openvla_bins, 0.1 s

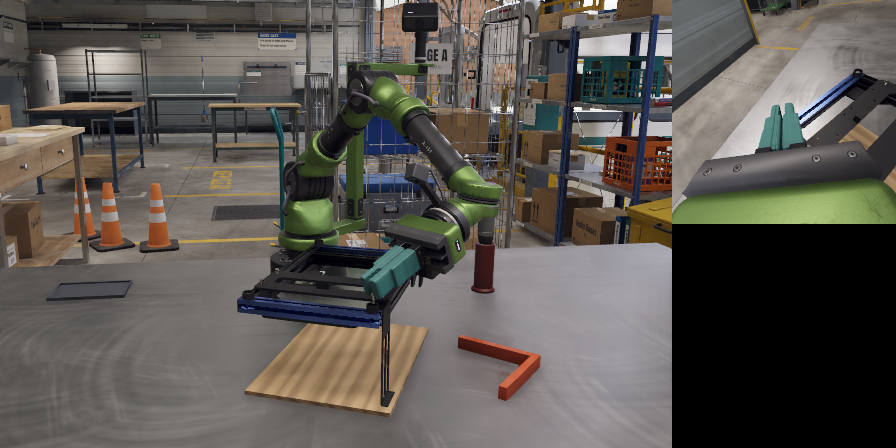R 50 75 810, -70 51 -49, -65 -17 74, 6. Camera 431, 0 -97 -22

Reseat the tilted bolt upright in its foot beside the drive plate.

128 129 129 128 128 128 1
